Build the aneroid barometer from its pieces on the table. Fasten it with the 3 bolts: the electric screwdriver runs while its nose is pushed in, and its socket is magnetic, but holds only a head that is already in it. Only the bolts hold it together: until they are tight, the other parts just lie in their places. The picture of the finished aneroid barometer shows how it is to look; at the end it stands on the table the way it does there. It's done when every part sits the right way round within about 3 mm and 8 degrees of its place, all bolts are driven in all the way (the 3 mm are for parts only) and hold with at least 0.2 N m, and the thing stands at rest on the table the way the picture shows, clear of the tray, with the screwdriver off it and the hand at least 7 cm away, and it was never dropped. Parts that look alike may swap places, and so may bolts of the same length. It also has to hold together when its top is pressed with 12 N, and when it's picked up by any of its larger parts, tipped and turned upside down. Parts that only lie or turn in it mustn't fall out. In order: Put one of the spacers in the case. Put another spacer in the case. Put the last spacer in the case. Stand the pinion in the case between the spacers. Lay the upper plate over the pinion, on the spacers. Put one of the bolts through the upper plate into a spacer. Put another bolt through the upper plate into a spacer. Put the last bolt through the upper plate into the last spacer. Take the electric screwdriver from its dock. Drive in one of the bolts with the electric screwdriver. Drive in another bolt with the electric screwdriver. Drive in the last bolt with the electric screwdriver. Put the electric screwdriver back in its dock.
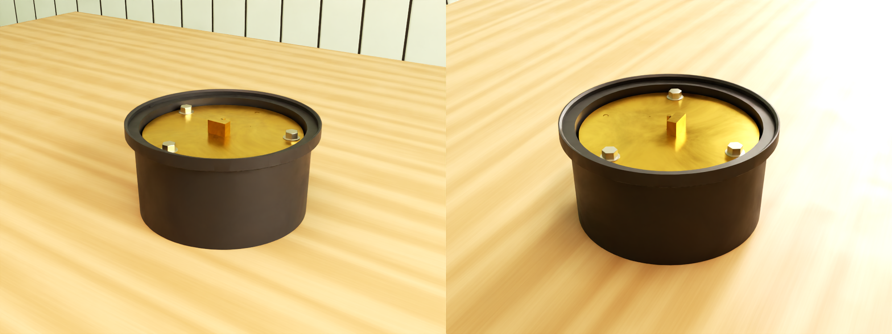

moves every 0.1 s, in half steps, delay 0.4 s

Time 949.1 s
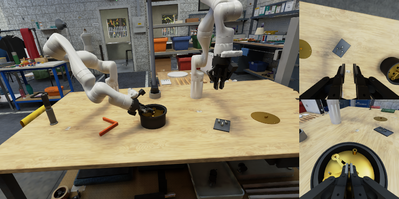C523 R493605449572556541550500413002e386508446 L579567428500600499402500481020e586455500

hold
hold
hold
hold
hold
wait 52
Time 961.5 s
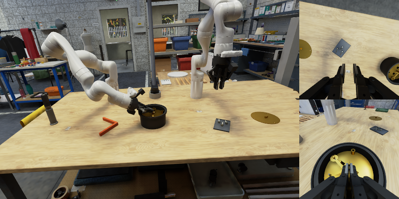C523 R493605450576557531538500407002e381506449 L579567428500600499402500481020e586455500

R498502504500506500500
R500502502
R500504502
R500506502
R500506500
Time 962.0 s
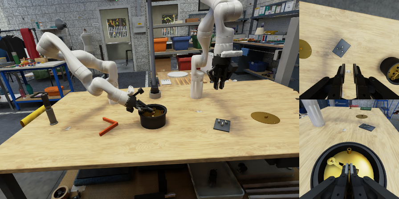C523 R493605451581557516520499402002e373507453 L579567428500600499402500481020e586455500

R500506500
hold
R500500500
hold
hold
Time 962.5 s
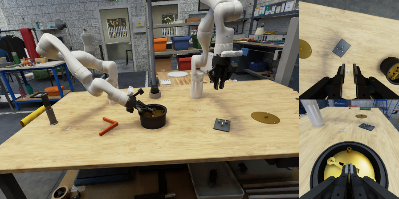C523 R493606451581557516520499402002e373508452 L579567428500600499402500481020e586455500

hold
hold
hold
hold
hold
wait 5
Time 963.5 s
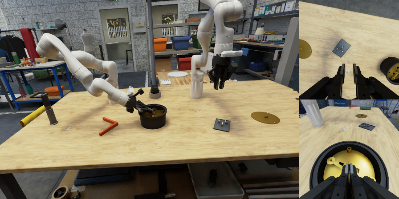C523 R493606451581557516520499402002e373508452 L579567428500600499402500481020e586455500

hold
hold
hold
hold
hold
hold
hold
R500498500500500500514
R500498500500500500503
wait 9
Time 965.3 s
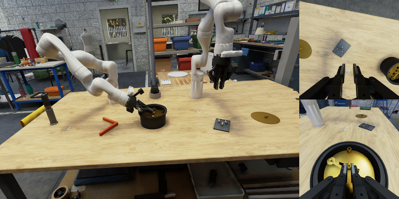C523 R493606451581557516520499402008e373507453 L579567428500600499402500481020e586455500

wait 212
L506502501500500500512
R500494500 L519504504500498500500
R500488500 L539510508500496500500
R500480500 L564518513500494500500
R498476500 L580526515500494500500
R492470499500504502500 L586530517500492500500
R481468494499512506500 L586534517500492500500
R469466489497522512500 L589536519500492500500
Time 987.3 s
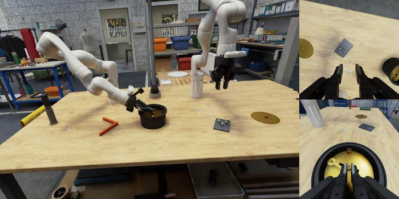C523 R493604451581557516520499402008e373506453 L585568429500600499402500480032e587455501

R458466484498528514500 L586538515500494500500
R452468483500532516500 L584540515500494500500
R452470483500532516500 L584544517500492500500
R454470485502532518500 L582544517498492500500
R452472483502532518500 L580548517500494500500
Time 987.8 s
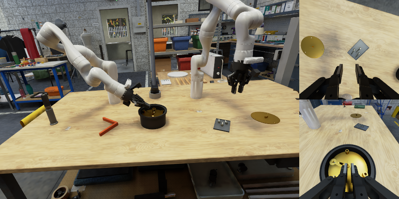C523 R487595449577563504506499400008e372490465 L610578434500600500404500473032e595456499

R450470483504532516500 L580546515500492498500
R450472483504532516500 L580548515500492498500
R452474485506532517500 L578550516498494500500
R452476487506532517500 L578554516498494500500
R452474487506532517500 L576554514500494498500
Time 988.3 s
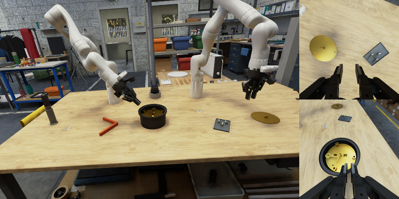C523 R475587444565574483476499403008e380469487 L632590438500600500406500467032e605460493

R452476485508530515500 L570554513500494498500
R452476485510530515500e585468559 L566550513500494500500
R452480487510530515500 L556544512500494500500
R459480488509528513500e561484542 L535528506
R459482488509526511500 L516514502
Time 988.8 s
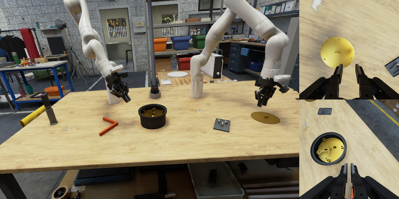C523 R462580441546584472449499414008e401454508 L652604442500600500408500461032e619467486

R461484490509526511500 L506504499
R461486488509526511500e528496513
R461486488511526511500
R456484487513528511500 L500500500
R452486487513530511500e517500494
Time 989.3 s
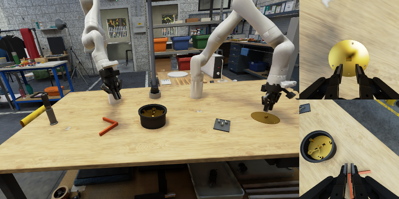C523 R451575437529590469429499430008e414450518 L661611444500600500409500459032e626472483

R450486487515532510500
R450486487515532510500
R450488487517532510500
R452490487517532508500
R450492487517532506500
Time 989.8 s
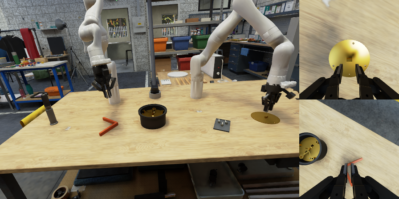C523 R440571434514596474413500451008e419450518 L661611444500600500409500459032e626472483

R452492487517532504500
R452494487519532504500
R455492489519532504500
R457496491518530502500
R463496490514524500500
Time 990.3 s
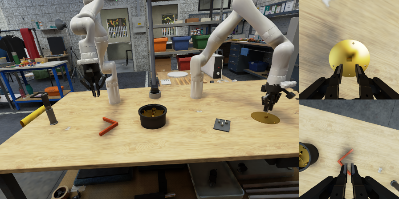C523 R427567430502599486402499479008e420451510 L661611444501600500409500459032e626472483

R475498493510516501500
R487498495504508500500
R496502500502504500500
hold
hold
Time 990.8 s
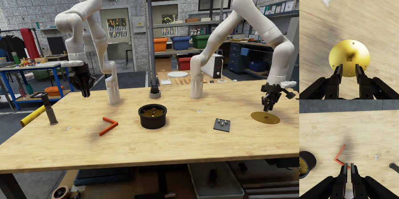C523 R417565427499600500400499503008e420455499 L661611444501600500409500459032e626472483

hold
hold
hold
hold
hold
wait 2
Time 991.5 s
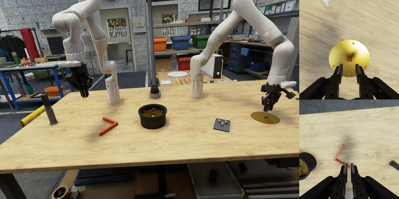C523 R417565427499600500400499504008e420455499 L661611444500600500409500459032e626472483

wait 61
L500508500
L500520500
L498536500
L498542500
L498538500
L498528500
L502514498
L500508500
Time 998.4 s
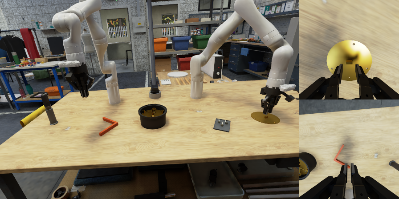C523 R417565427499600500400499504008e420455499 L661617444500600500409500459032e628475480

hold
hold
hold
L500500500
hold
hold
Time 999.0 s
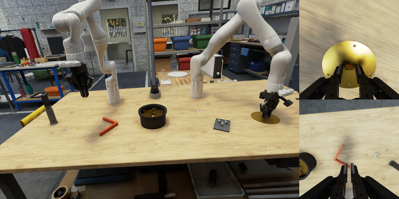C523 R417565427499600500400499504008e420455499 L661622444500600500409500459032e630478478

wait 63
L500500500500500500468
hold
hold
hold
hold
hold
hold
hold
hold
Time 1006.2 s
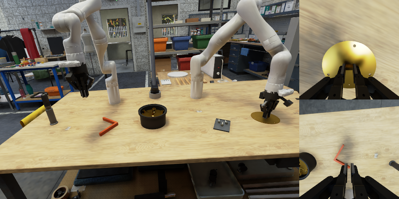C523 R417565427499600500400499504008e420455499 L661622444501600500409500459017e630478478

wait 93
L500498500
L500492500
L500484500
L502474498
L492466497
L478466498500502500500
L454466499500506500500
L430468502500508500500
L412468501500510500500
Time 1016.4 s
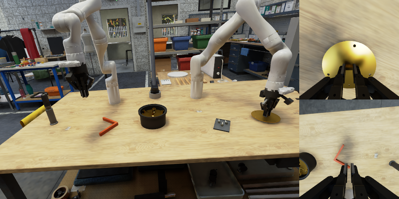C523 R417565427499600500400499504008e420455499 L660617444500600500409500459017e628475480

L410468502500512500500
L408468504500512500500
L406470504502512500500
L404472504502512500500
L406474504500512502500
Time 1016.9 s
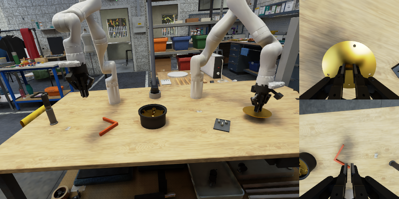C523 R417565427499600500400499504008e420455499 L644610444501600499406500465017e618468484

L406476504500512502500
L406478504500510502500
L406478502500510500500
L406478502502512500500
L404478502502512500500
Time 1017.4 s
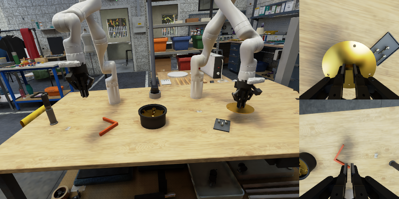C523 R417565427499600500400499504008e420455499 L617602445500600499403500476017e601460491

L404480504500512500500
L402482503500512500500
L402484503500512502500
L403484500500512502500
L406484502500512500500
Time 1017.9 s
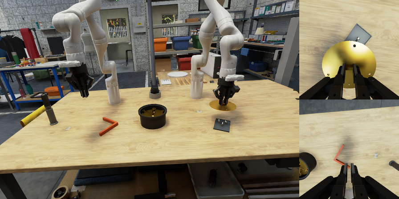C523 R417565427499600500400499504008e420455499 L591597446501600500401500486017e589456497

L404486502500512500500
L404488502500512500500
L404492502500512500500
L401492501500512500500
L401492501500512502500
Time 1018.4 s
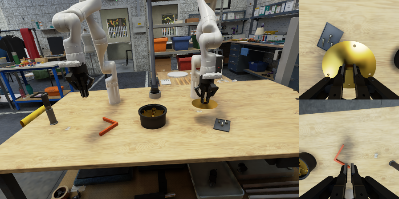C523 R417565427499600500400499504008e420455499 L566593447500600499400500497017e580455499

L402492503500512502500
L408496502500512500500
L414496501500512500500
L434498501
L460498502500504500500
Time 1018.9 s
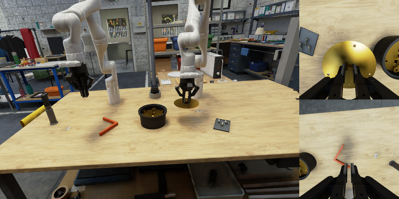C523 R417565427499600500400499504008e420455499 L540592447500600500400500508017e570457497

L484498500
hold
L498496500
L500498500
hold
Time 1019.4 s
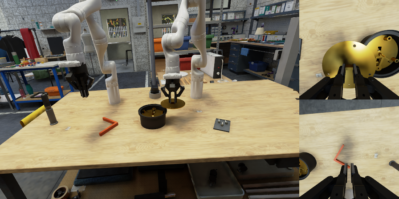C523 R417565427499600500400499504008e420455499 L525592448500600500401501514017e563460494

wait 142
L492498501
L482500500
L462504502
L446506502
L432508503
L430508504
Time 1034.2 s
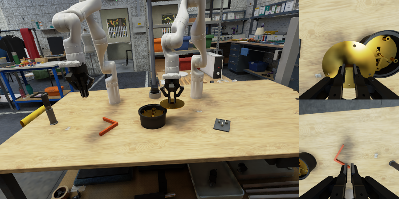C523 R417565427499600500400499504008e420455499 L524592448500600500401500514017e562460494

L432510503
L436510503
L446512502
L456514501
L470514499
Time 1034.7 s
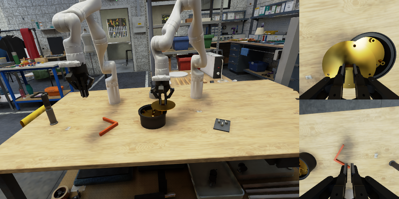C523 R417565427499600500400499504008e420455499 L508594448500600500401500514017e552465491

L482516502
L494510501
L500506500
hold
hold
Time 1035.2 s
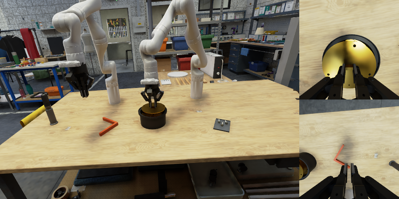C523 R417565427499600500400499504008e420455499 L496598449501600500401501514017e545469488

hold
hold
hold
hold
hold
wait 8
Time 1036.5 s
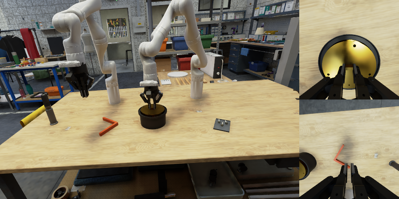C523 R417565427499600500400499504008e420455499 L496599449500600500401500514017e545470488

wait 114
L500500500
hold
L500502500
L500504500
L500504500
L500504500
L500504500
L500508500
L500498500
hold
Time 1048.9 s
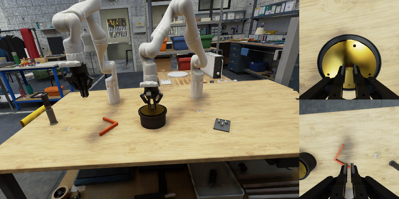C523 R417565427499600500400499504008e420455499 L496601449500600500401500514017e544470487

hold
L500498500
hold
hold
hold
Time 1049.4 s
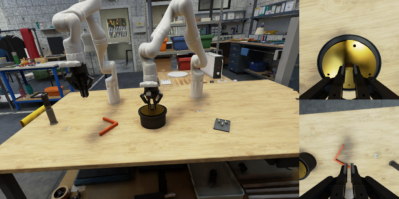C523 R417565427499600500400499504008e420455499 L496601449500600500401500514017e544470487

hold
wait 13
L500496500
hold
L500496500
hold
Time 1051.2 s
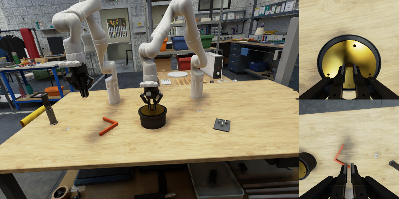C523 R417565427499600500400499504008e420455499 L496601449500600500401500514017e544470487

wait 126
L500500500
L500502500
L500504500
L500504500
L500504500
L502506502
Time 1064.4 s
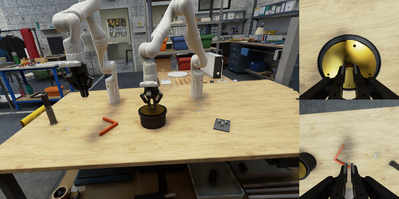C523 R417565427499600500400499504008e420455499 L496600449500600500401500514017e544470487

L502508500
L500508500
L500506500
hold
L500500500
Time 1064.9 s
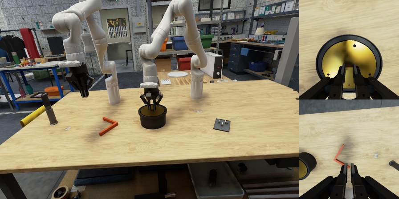C523 R417565427499600500400499504008e420455499 L496602449500600500401500514017e543471487

hold
hold
L500498500
L500500502
hold
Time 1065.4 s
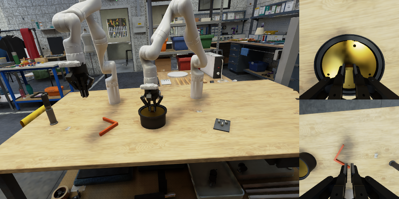C523 R417565427499600500400499504008e420455499 L496604449500600500401500514017e543471486

L498498500
L498498500
L500498500
L500500500
hold
hold
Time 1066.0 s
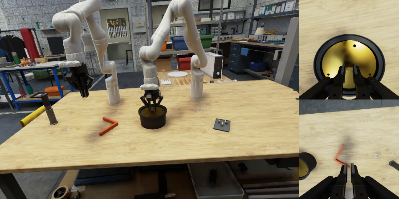C523 R417565427499600500400499504008e420455499 L496604449500600500401500514017e543472486

L500502500
hold
hold
L500498500
hold
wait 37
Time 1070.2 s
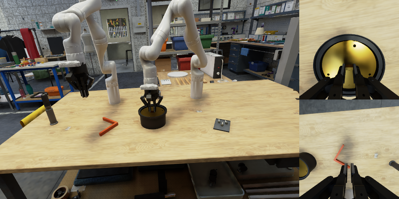C523 R417565427499600500400499504008e420455499 L496604449500600500401500514017e543472486

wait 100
L500498500500500500514
L500500500500500500505
hold
hold
L502502502
hold
hold
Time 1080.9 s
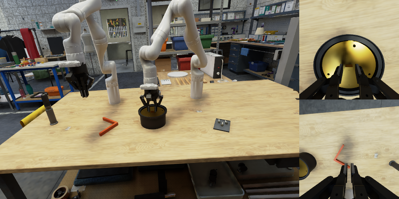C523 R417565427499600500400499504008e420455499 L496604449500600500401500514032e543472486

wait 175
L500498500
L500494500
L498486500
L500480500
L510476497
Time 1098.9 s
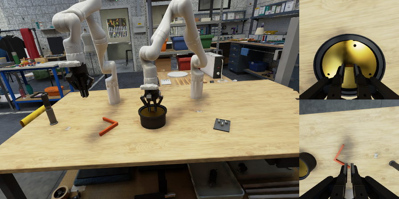C523 R417565427499600500400499504008e420455499 L496604449500600500401500514023e543472486

L525476493502502500500
L551482488506506499495
L575490484508508499500
L590492478508510499500
L592494476508510499505
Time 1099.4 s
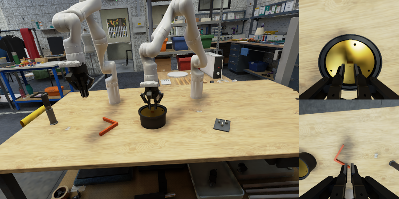C523 R417565427499600500400499504008e420455499 L498599448500600500401500515023e546469488

L592498478510510497515
L594500478510510497500
L596504478510510497500
L596508476508508497497
L594510476508508497500
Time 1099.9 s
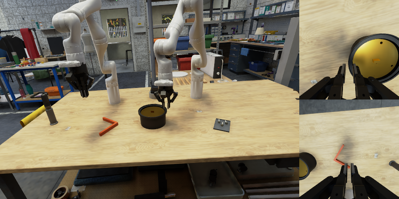C523 R417565427499600500400499504008e420455499 L521597443502600507403500524017e559467483

L594512476508510497500
L592514476508510497500
L590516478510510495500
L592518478508510495500
L592520478508510495500
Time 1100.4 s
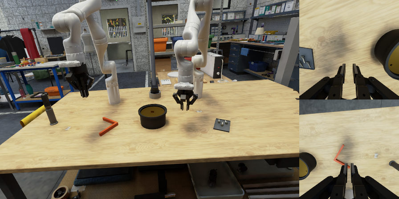C523 R417565427499600500400499504008e420455499 L544599438504599513405500531018e569467479

L592524478508510497500
L590526478508510497500
L588528480508508495500
L580528481506508495500
L565522483504506498500
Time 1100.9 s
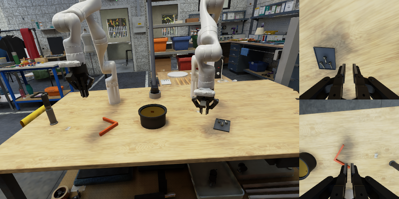C523 R417565427499600500400499504008e420455499 L570604431510597521409500541018e581473469

L543514489502504498500
L519508494502502498500
hold
hold
hold
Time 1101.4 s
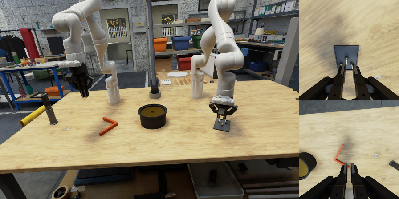C523 R417565427499600500400499504008e420455499 L589610427513596525412500547018e588479463

hold
hold
hold
hold
hold
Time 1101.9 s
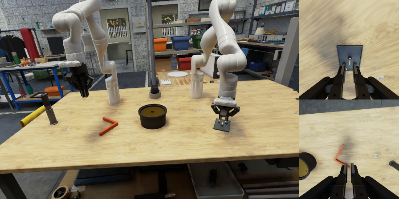C523 R417565427499600500400499504008e420455499 L590610427514596525412501547018e588479462

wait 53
L500502500
L500510502
L500520504500502500500
L500534504
L500540504
L500538504
L500526502
L498514500
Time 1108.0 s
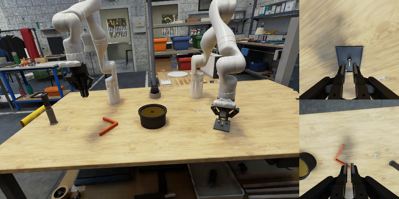C523 R417565427499600500400499504008e420455499 L590614427514596525412501548018e588481460

L498508502
hold
hold
hold
hold
